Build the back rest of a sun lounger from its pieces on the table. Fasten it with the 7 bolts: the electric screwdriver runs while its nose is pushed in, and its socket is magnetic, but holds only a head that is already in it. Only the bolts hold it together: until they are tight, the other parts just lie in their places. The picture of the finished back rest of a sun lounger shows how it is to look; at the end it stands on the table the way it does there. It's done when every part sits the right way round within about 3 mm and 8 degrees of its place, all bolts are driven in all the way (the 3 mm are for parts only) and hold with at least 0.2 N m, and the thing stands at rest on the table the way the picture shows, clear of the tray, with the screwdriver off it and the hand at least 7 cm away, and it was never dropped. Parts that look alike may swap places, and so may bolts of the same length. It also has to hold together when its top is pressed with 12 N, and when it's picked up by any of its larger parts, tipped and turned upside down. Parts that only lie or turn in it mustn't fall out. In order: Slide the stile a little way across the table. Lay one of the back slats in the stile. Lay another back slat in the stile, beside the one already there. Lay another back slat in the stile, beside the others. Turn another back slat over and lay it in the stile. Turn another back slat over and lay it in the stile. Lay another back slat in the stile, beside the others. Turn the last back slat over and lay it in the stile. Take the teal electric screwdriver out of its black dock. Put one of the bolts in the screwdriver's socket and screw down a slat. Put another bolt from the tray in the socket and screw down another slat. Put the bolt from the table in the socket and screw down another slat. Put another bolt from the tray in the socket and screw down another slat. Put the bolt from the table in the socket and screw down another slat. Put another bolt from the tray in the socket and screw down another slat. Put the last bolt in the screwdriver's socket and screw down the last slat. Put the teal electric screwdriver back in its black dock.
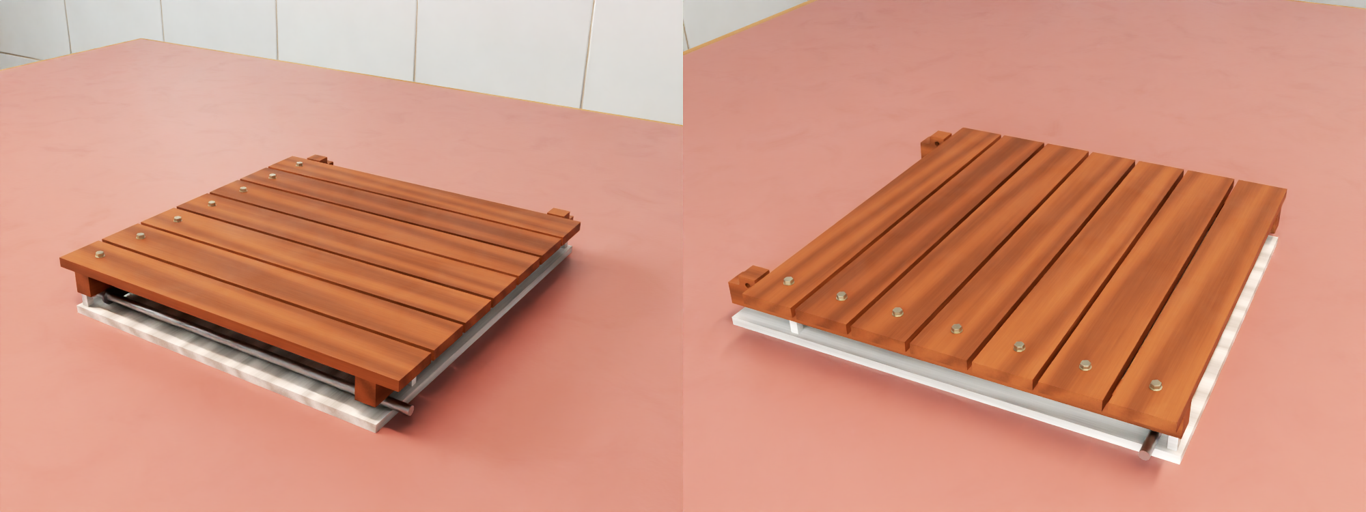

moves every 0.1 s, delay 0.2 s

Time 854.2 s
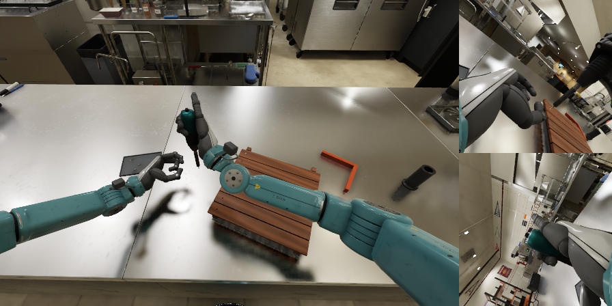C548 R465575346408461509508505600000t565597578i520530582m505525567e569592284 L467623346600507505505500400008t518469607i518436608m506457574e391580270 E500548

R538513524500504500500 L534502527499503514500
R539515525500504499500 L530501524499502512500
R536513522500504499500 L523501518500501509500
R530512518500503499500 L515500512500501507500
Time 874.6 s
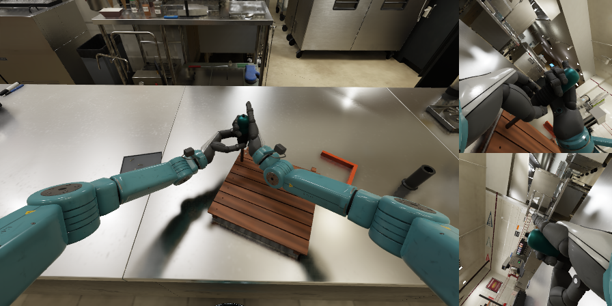C548 R498594366409462519519504598000t566596578i520530582m505525567e580589284 L511613363600493498498500400027t517474624i523431625m505434625e427585289 E500548

hold
hold
hold
Re496510492 Le503517487
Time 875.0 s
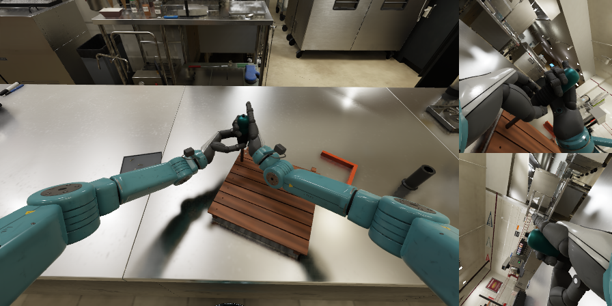C548 R498594366409462519519504598000t566596578i520530582m505525567e580589284 L511613363600493498498500400026t517474624i523431625m505434625e427585289 E500548

hold
hold
hold
R501503500
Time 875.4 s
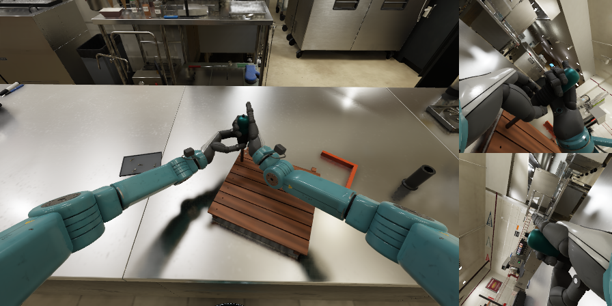C548 R498594366409462520519504598000t566596578i520530582m505525567e579592282 L511613363600493498498500400026t517474624i523431625m505434625e428589286 E500548

hold
L500501500
hold
hold
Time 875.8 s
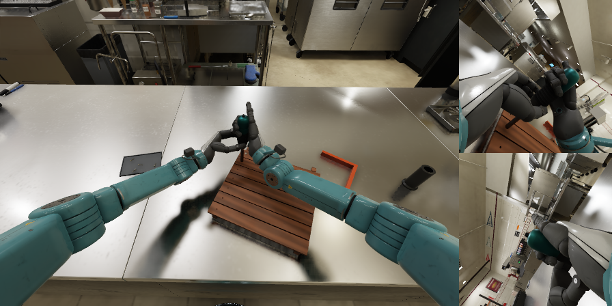C548 R498594366409462519519504598000t566596578i520530582m505525567e579592282 L511613363600493498498500400026t517474624i523431625m505434625e428589285 E500548

hold
R500503500 L499501501
hold
hold
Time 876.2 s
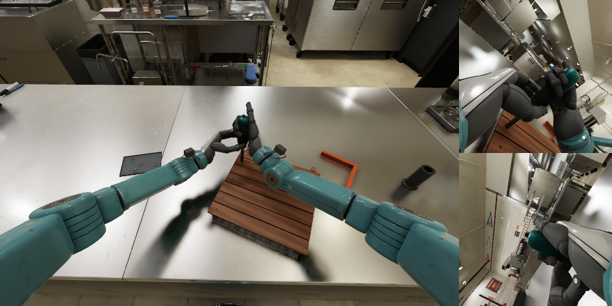C548 R498594366409462519519504598000t566596578i520530582m505525567e579592282 L511613363600493498498500400026t517474624i523431625m505434625e428589285 E500548

Li497526490
L499501500
R500503500
hold
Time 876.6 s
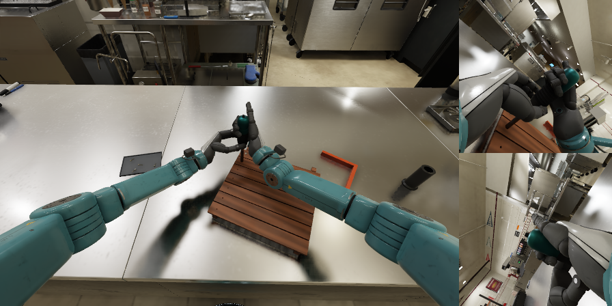C548 R498594366409462519519504598000t566596578i520530582m505525567e579591282 L511613363600493498498500400026t517474624i523432625m505434625e428589285 E500548

Lt503464485
hold
R501503500i501500488
hold
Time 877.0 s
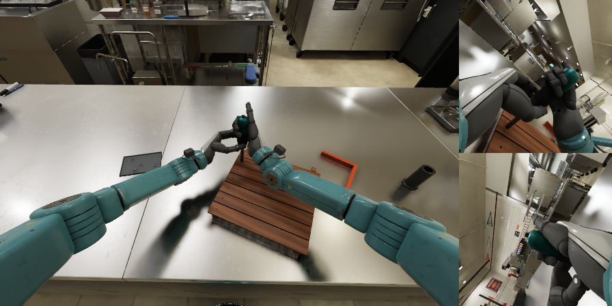C548 R498594366409462519519504598000t566597578i520530582m505525567e579591282 L511613363600493498498500400027t516474624i521432625m504434625e428589285 E500548

hold
hold
hold
hold
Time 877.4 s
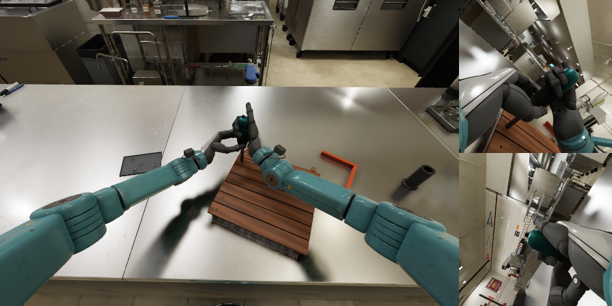C548 R498594366409462519519504598000t566596578i520530582m505525567e579591282 L511613363600493498498500400026t516474624i521432625m504434625e428589285 E500548

R501502500 L500500500
R501501500 L500499500
R500499500 L500497500t501475492i499517495m500507498
R500498500 L500496500t500494499i500504499m500502500
R500498500 L500496500t500501500i500499500m500499500
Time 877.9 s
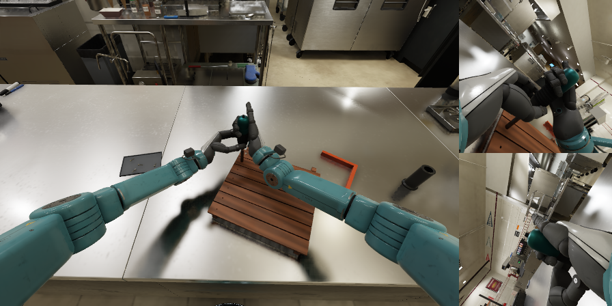C548 R498594366409462519519504598000t566596578i520530582m505525567e579591282 L511613363600493498498500400027t516474624i521432625m504434625e428589285 E500548

R500498500 Lt501501500i500499500m500499500
R500497499 L501497500t501501500i500499500m500498500
Lt501502500i500498500m500498500
R500497499500498500500 L498498500t501507500i500493500m500493500
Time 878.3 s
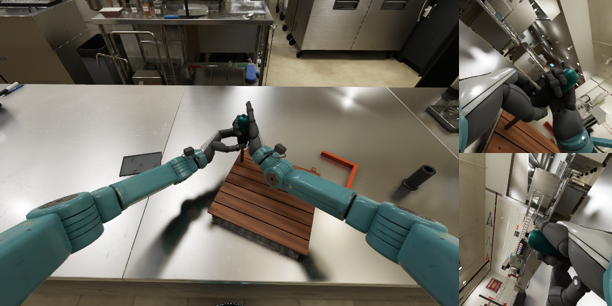C548 R498594366410462520519505598000t566597578i520530582m505525567e579591281 L511612363600493498498500400031t515477624i521429625m504432625e427589285 E500548

R499498499500497500500 L492500500t500513499i500488500m500488500
R499498499499496500500 L485502499i500489500m500489500
R499498498499496499500 L477503499t500506500i500495500
R499498498500496499500 L472503500
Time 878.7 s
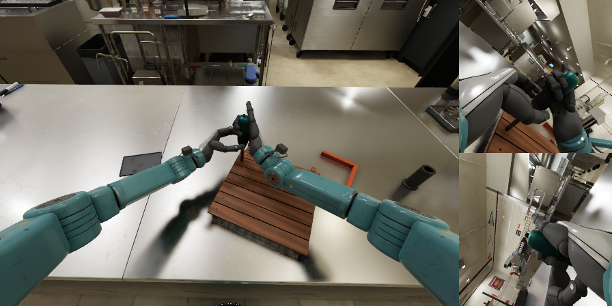C548 R498593366409461517516504599000t566597578i520530582m505525567e580591282 L509612363600493498498500400050t516486624i521420625m504422626e426588285 E500548

R499498499500497499500 L471502500t500499501i500501500
R500499500499498499500 L473502500
R500498500 L478502500
R500497500 L485501500
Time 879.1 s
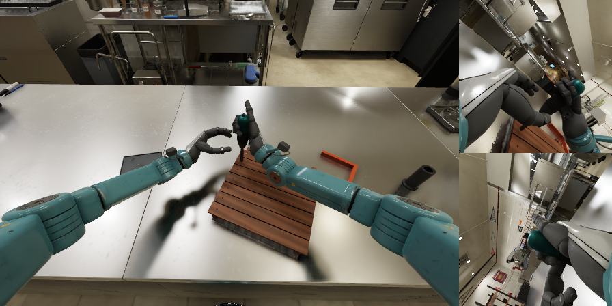C548 R498593365408462512511505599000t566597578i520530582m505525567e581588284 L497613363600493498498500400057t515489625i521417625m504418625e419587284 E500548

R500497501500501500500 L492500500
R500497501500502500500
R500498501500503499500 L500500499
R500498500
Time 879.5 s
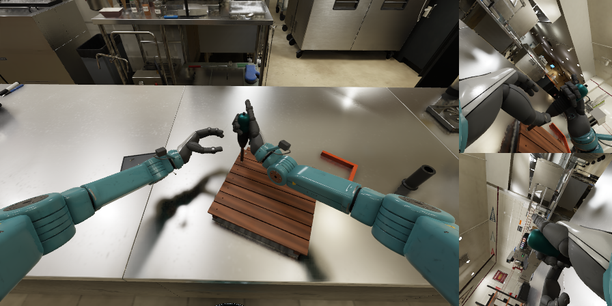C548 R498592365409461512511505599000t566597578i520530582m505525567e581588284 L492613363600493498498500400056t515489625i521418625m504418625e416586283 E500548

hold
hold
R500499501
hold
hold
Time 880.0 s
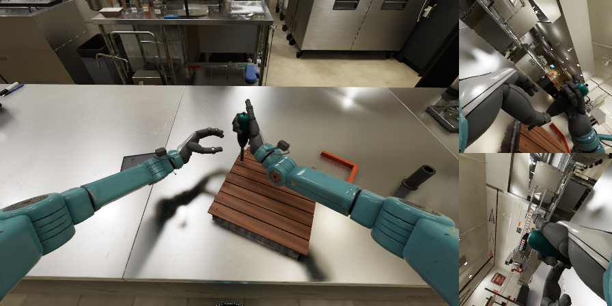C548 R498591365409462514514505599000t566597578i520530582m505525567e581589283 L492613363600493498498500400056t515489625i521418625m504418625e416586283 E500548

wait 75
Li500499500
Lt500504500i499495501m500509496
Lt500512501i497486501m500523485
Lt500519499i495482499m501533467
Lt500518498i495484497m502527456
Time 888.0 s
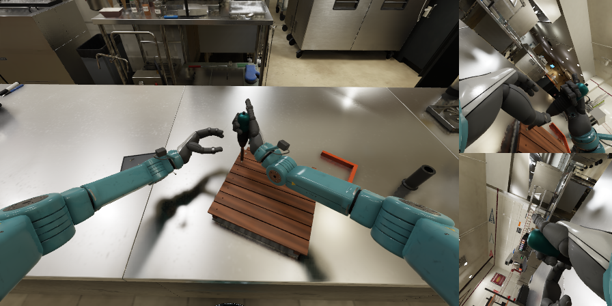C548 R498591366409462514514505599000t566597578i520530582m505525567e581589283 L492613363600493498498500400056t515489625i521416626m504420624e416586283 E500548

Lm502514471
Lm501504488
Lm500501494
Lt500501500m500500495
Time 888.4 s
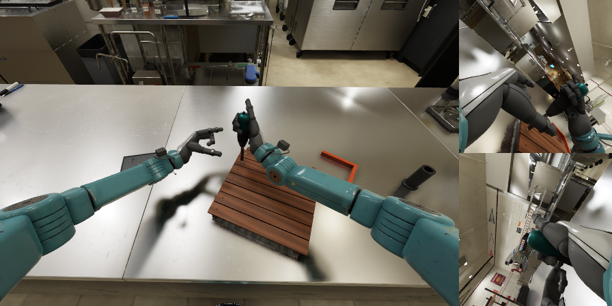C548 R498591366409462514514505599000t566597578i520530582m505525567e581589283 L492613363600493498498500400070t515510624i516396624m506456580e416586283 E500548

hold
hold
hold
hold
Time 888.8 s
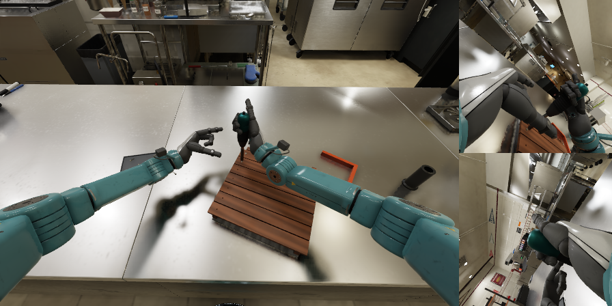C548 R498591366409462514514505599000t566597578i520530582m505525567e581589283 L492613363600493498498500400072t515512623i515395624m506457574e416586283 E500548

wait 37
Lt500496501i500508501
R500497500 L498501500501500501500t500490502i500514502
R500494499 L495502500501501504500t500487501i500516496
R502490498500501500500 L491504500502503508500t500488500i500513490
R505486497 L487506499504504511500i501512484
R511482494500503499500 L484508499505505514500t500497497i501511487
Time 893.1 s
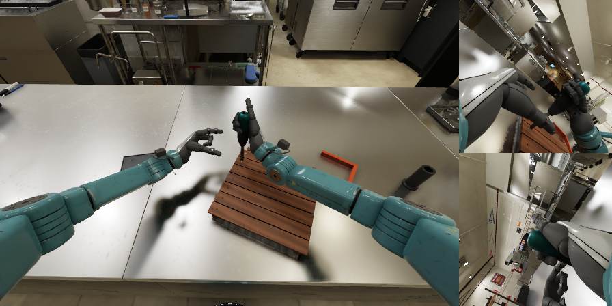C548 R498590365409462515514505599000t566597578i520530582m505525567e582589283 L491614363600496498498501400055t515503626i515409625m506457574e415586283 E500548

R519480489500505499500 L482509499506506517500t500494492i501510493
R529479482500507500500 L482508499506507518500t500489483i501510498
R537479478501508500500 L481509498506507517500t500490485i501511500
R539480477501509500500 L481509498506507517500t501491490i502512500
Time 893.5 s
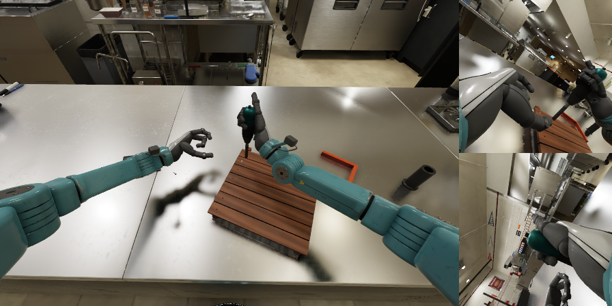C548 R502585364409462518517505598000t566597578i520530582m505525567e588591278 L486617363599512492491505401040t516495623i516424609m506457574e410580285 E500548

R537479478501509500500 L482510499506506517500t501491497i501508500
R537480479501509500500e508517459 L482510499506506517500t502489499i501505500
R537480478501509500500 L482511499505506517500t501490500i500503500
R538479478500510500500 L483510498505506517500t501491500
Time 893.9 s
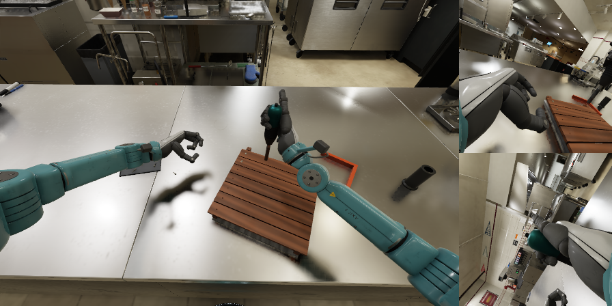C548 R519575354413461530531505595000t566597578i520530582m505525567e595600260 L476623362590541484478511403018t516480607i518439608m506457574e407573288 E500548

R538479478500510500500 L483509497506506517500t500491500
R533482481500509500500 L482510497506507518500t500499498i501505498m500500499
R527485484501507500500 L483510499506507518500t501494495i502511494m500500497
R520489490501505500500 L484510499506506517500t502487492i504516490m500500497
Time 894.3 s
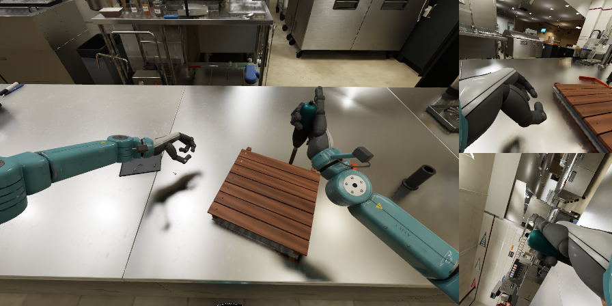C548 R536567345418461542544505590000t566597578i520530582m505525567e608596249 L468628361576563481467512406004t518468607i518441608m506457574e404567289 E500548

R514492494500503500500 L484511498506506517500t502486493i503512492m500500497
R507495497500502500500 L483510498506506517500t499504504i498491505m500500502
L482510498506506518500t499502502m500500502
R500499500 L482510497506506518500t499503503m500500502
